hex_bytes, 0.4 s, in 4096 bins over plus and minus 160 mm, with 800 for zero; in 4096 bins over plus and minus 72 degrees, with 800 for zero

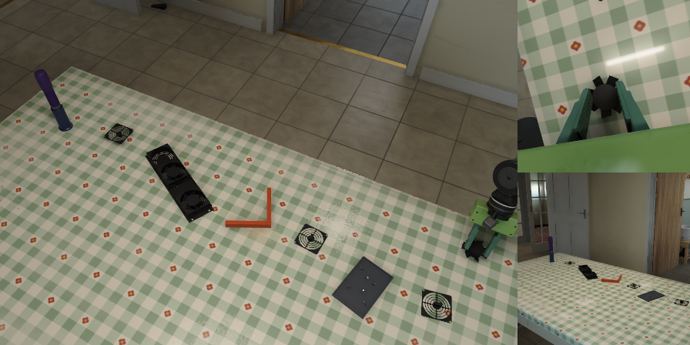R 596 1064 578, -20 90 -38, -88 0 47, 40. Base. Camera 1084, 0 78 63, 100 0 0

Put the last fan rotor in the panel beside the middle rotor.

83580178F7FD800806B6C800800800
